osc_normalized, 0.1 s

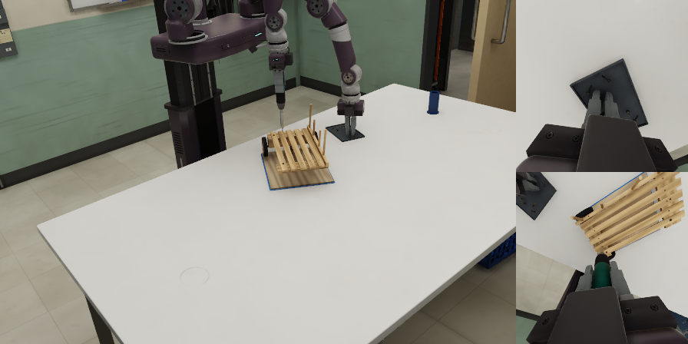R 314 -37 260, 0 1 -100, 42 -91 -1, 31. L 437 237 15, 0 -1 -100, -95 -31 0, 10. Base. Camera 1249 -1344 794, -56 69 -47, 80 60 -8

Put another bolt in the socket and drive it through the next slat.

[-0.004, -0.007, -0.008, 0.000, 0.000, 0.000, 0.55, 0.000, 0.000, 0.000, 0.000, 0.000, 0.000, 0.79, 0.000, 0.000, 0.000]
